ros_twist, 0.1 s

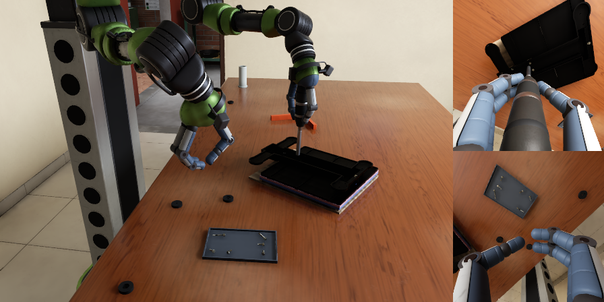R 372 -392 172, -2 -5 -100, -65 -76 5, 9, tips 0 -14 130, 12 13 131, -12 13 131. L 527 -45 166, 0 2 -100, 57 -82 -2, 20, tips 0 20 145, 12 -16 146, -12 -18 146. Base. Camera 600 -1011 511, -25 87 -42, 96 27 -2

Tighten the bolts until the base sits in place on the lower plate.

right_twist: {linear: {x: 0.000, y: 0.000, z: 0.000}, angular: {x: 0.00, y: 0.00, z: 0.00}}
right_gripper: {position: 0.009}
right_thumb: {thumb_x: 0.000, thumb_y: 0.000, thumb_z: 0.000}
right_index: {index_x: 0.000, index_y: 0.000, index_z: 0.000}
right_middle: {middle_x: 0.000, middle_y: 0.000, middle_z: 0.000}
left_twist: {linear: {x: 0.000, y: 0.000, z: 0.000}, angular: {x: 0.00, y: 0.00, z: 0.00}}
left_gripper: {position: 0.005}
left_thumb: {thumb_x: 0.000, thumb_y: 0.000, thumb_z: 0.000}
left_index: {index_x: 0.000, index_y: 0.000, index_z: 0.000}
left_middle: {middle_x: 0.000, middle_y: 0.000, middle_z: 0.000}
cmd_vel: {linear: {x: 0.000, y: 0.000}, angular: {z: 0.00}}
